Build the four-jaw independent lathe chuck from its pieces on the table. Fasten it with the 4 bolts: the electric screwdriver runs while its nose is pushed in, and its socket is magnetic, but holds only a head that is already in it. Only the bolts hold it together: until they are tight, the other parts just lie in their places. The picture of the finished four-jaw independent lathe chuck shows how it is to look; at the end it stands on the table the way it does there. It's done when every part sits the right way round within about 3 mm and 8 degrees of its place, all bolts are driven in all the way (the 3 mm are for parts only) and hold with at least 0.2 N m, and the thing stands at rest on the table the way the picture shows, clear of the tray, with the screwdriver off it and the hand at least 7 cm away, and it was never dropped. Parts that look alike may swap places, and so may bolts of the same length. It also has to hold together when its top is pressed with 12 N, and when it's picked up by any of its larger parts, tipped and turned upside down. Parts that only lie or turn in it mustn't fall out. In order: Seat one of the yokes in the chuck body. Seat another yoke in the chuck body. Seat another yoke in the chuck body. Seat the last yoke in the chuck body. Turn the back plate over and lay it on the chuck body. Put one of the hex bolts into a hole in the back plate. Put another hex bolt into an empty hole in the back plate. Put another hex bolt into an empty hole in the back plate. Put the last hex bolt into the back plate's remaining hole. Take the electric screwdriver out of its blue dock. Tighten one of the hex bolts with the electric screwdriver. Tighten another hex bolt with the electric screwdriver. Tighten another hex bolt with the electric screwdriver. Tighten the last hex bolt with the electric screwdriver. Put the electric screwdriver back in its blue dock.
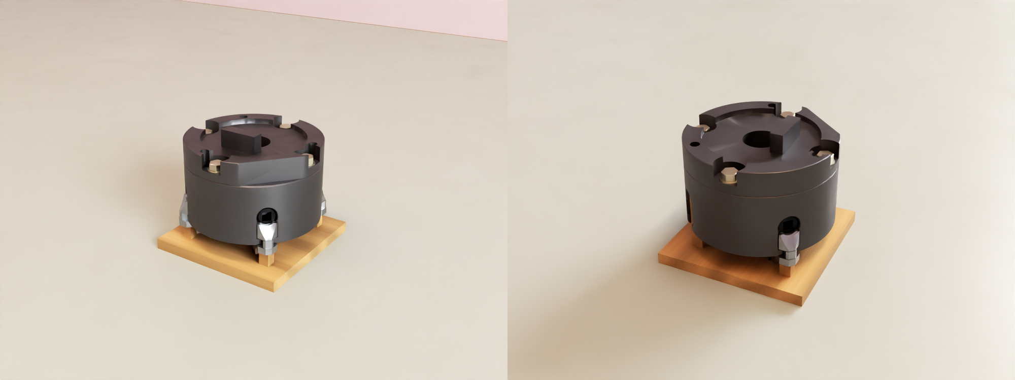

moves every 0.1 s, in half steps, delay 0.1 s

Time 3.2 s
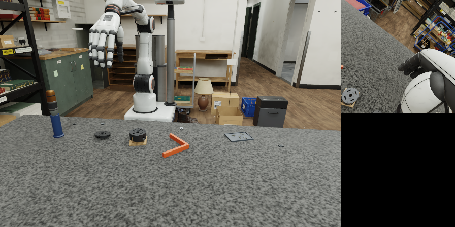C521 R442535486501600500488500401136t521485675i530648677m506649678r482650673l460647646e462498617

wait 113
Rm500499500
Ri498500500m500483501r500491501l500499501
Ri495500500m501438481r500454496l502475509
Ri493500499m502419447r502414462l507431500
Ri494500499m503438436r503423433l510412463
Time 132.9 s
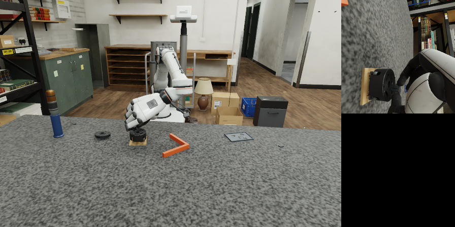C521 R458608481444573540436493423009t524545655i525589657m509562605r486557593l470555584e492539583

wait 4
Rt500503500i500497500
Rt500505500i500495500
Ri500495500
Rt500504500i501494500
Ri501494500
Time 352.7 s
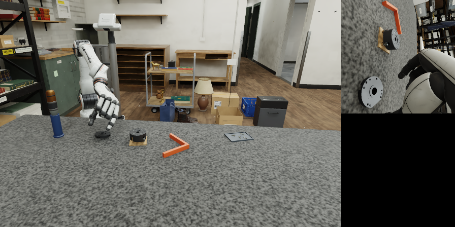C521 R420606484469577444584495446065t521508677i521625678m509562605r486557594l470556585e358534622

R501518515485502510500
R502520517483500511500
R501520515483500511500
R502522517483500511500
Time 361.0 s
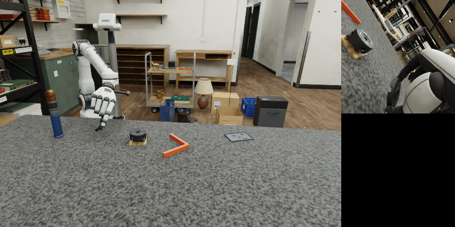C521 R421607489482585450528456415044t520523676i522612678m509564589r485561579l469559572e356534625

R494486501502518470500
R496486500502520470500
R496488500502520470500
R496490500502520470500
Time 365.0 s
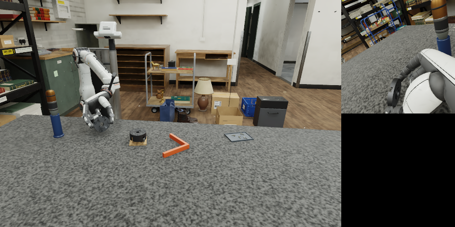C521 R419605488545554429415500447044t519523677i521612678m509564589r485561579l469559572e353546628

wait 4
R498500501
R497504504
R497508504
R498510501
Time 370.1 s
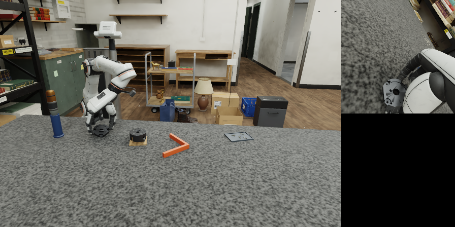C521 R418614491493599511418501443044t520523677i522612678m509564589r485561579l469559572e385558588

R522464486500474496500
R525460482499470494500
R527460483499466494500
R529460482499466494500
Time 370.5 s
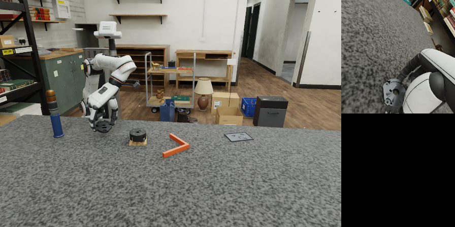C521 R424607487493599511432504427044t520523677i522612678m509564589r485561579l469559572e385557589

R533462485498466492500t501522497
R533466485498464492500
R531466486498464492500
R529470487497466490500
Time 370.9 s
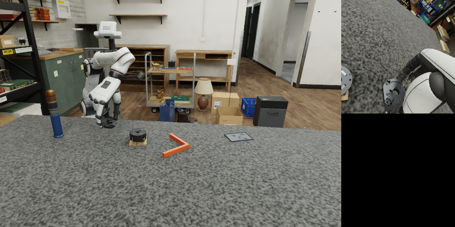C521 R431600483494599510454506411044t520523677i522612678m509564589r485561579l469559572e384557589

R527470488497466490500e489500506
R528470489497464490500
R528470489495466491500
R531474490494466489500
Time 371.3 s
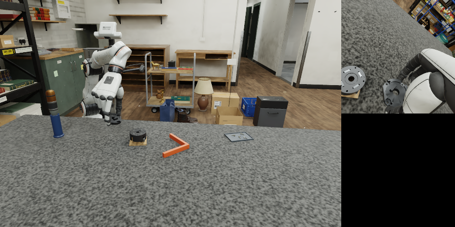C521 R437595480497600509476508403044t520523677i522612678m509564589r485561579l469559572e383558589

R534478491496464488500
R535482488496466488500
R535486488496466488500
R533488489496466488500
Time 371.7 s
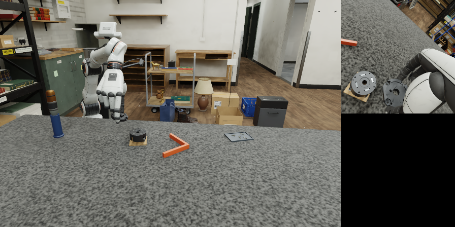C521 R446591477501600506506506400044t520523677i522612678m509564589r485561579l469559572e382558587

R532490488496466488500
R531494490496470488500
R528496492496474488500
R522494495495478491500
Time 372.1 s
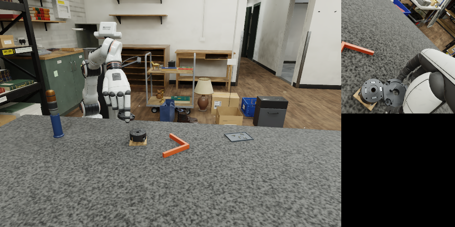C521 R454590475506600506530504405044t520523677i522612678m509564589r485561579l469559572e382559584

R514494497496484493500
R511496499497488495500
R506498499500494496500
hold
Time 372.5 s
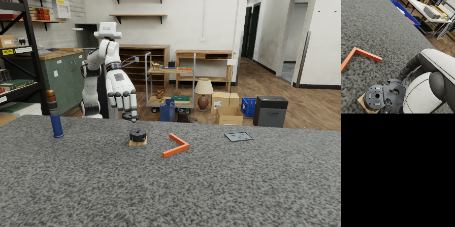C521 R458590474509600504542500409044t520523677i522612678m509564589r485561579l469559572e382560583

R501496502499500498500
hold
hold
hold
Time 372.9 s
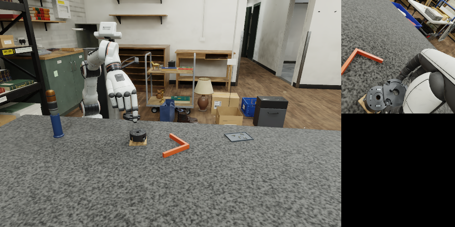C521 R458590474510599504542500409044t520523677i522612678m509564589r485561579l469559572e382560583

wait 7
R499498503501500497500
R500502504
R502510504502500495500
R507518505503500489500
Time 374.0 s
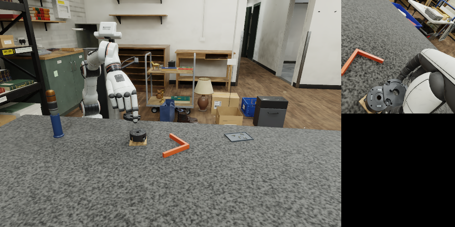C521 R459591474511599505542500409044t520523677i522612678m509564589r485561579l469559572e381559584

R508528507504500486500
R507532510504500486500
R507534510504500486500
R508530507505502488500
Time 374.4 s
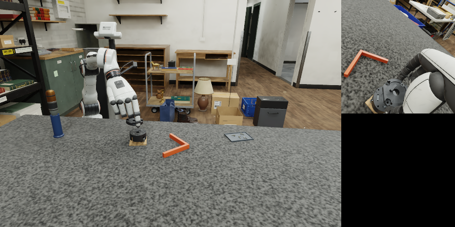C521 R461598475520598509542500409044t520523677i522612678m509564589r485561579l469559572e379557587

R506526506505502493500
R503520505505500497500
R500514504504500500500
R499512503505500502500
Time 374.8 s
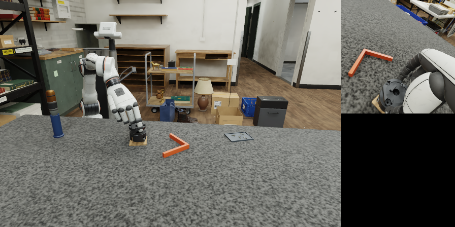C521 R463604476524596513542502409044t520523677i522612678m509564589r485561579l469559572e378557586

R497506504
R496502502
R498498501500500500500
hold
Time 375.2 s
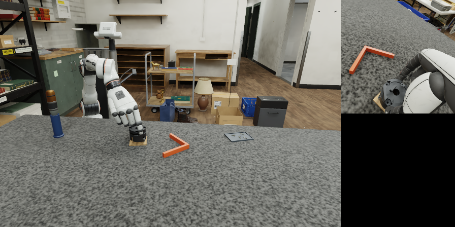C521 R463606477524596515541504409044t520523677i522612678m509564589r485561579l469559572e379557586

R499496503
hold
hold
hold
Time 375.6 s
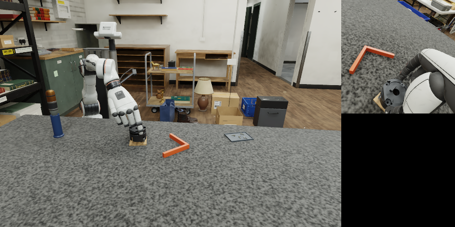C521 R463606477524596515541504409044t520523677i522612678m509564589r485561579l469559572e379558586

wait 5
Rt503522497
hold
R499498503
R499500503
R498502501501500502500
R498500501
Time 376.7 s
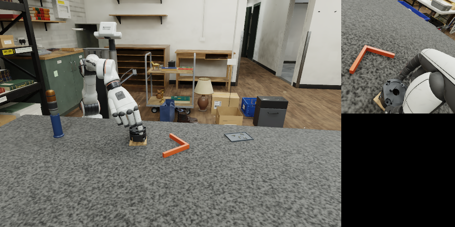C521 R463607477523596515541505409044t520523677i522612678m509564589r485561579l469559572e379558585

R500500500
R500500500
R498502501
R498496501
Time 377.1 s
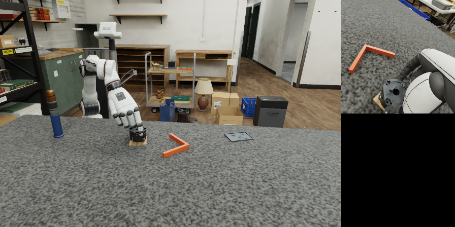C521 R463607476523596515541505409044t520523677i522612678m509564589r485561579l469559572e379558585

hold
R499496503t501522497
hold
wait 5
R498498501499500498500
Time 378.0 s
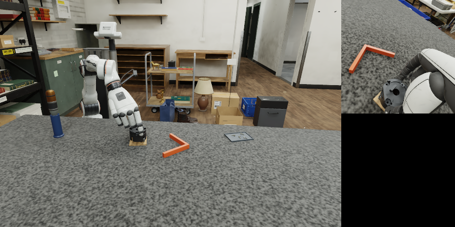C521 R463607476523596515541505409044t520523677i522612678m509564589r485561579l469559572e379558585

hold
R497498499
R497498499
R497498499
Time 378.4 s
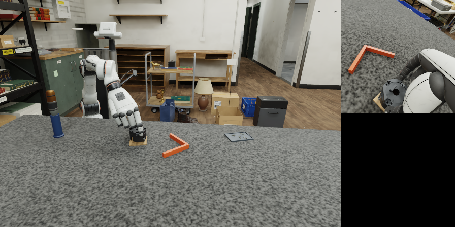C521 R463607476523596515541504409044t520523677i522612678m509564589r485561579l469559572e379558585

R500498500
Rt502522496
R501498502497498499500
R499498503495496498500
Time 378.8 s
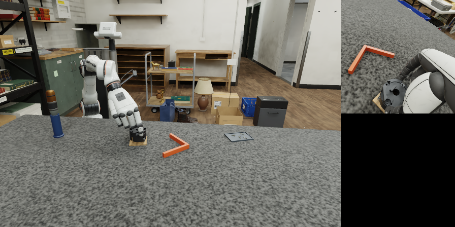C521 R464608476524596514542503409044t520522677i522611678m509564589r485561579l469559572e379558585

R497498504496494497500i501480497
R497500504496496497500
R496500505496502497500i502479497
R496498505497508499500
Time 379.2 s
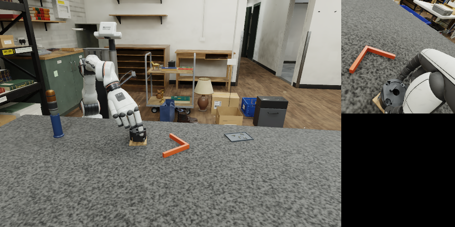C521 R463608476525596512544500410044t520523677i521611678m509564589r485561579l469559572e378557587

R497496504497510499500
R497496504498508501500
R497498504500502500500
R499498503500498500500t503522497
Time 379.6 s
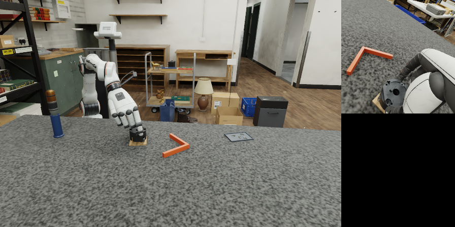C521 R463608476526596509539499408043t519523676i522612678m509564589r485561579l469559572e377556589

R498496501500496500500
R498496501500494500500t503522496i501478496
hold
R499498503500500500500
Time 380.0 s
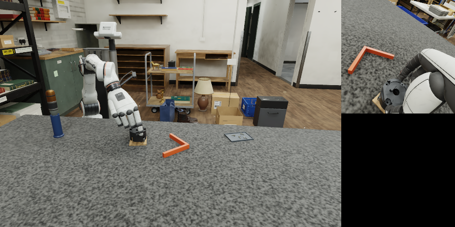C521 R463608476525596510542499409041t520525676i521610678m509564589r485561579l469559572e377556588

R497498504500502500500
Rt502522497
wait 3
Rt501514498i501485498
Rt500503500i500496500
